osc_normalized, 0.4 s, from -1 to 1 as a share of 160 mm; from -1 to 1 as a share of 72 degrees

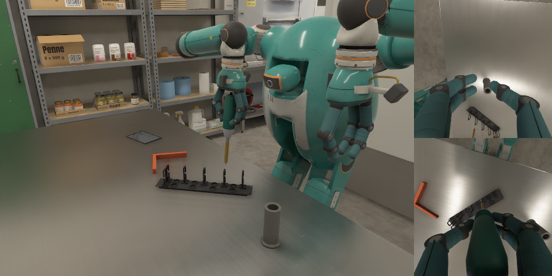R 389 36 991, 4 -3 -100, -31 95 -5, 26, tips 0 -22 144, 12 21 146, -12 21 146. L 425 434 1041, 0 0 -100, 100 0 0, 22, tips 0 20 145, 12 -19 147, -12 -18 146. Base. Camera 883 732 1259, -48 -80 -36, -85 52 -2

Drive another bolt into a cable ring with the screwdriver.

[0.014, 0.101, -0.252, -0.009, 0.012, 0.024, 0.82, 0.000, 0.000, 0.000, 0.000, 0.000, 0.000, 0.000, 0.000, 0.000, 0.000, 0.000, 0.000, 0.000, 0.000, 0.000, 0.65, 0.000, 0.000, 0.000, 0.000, 0.000, 0.000, 0.000, 0.000, 0.000, 0.000, 0.000, 0.000]
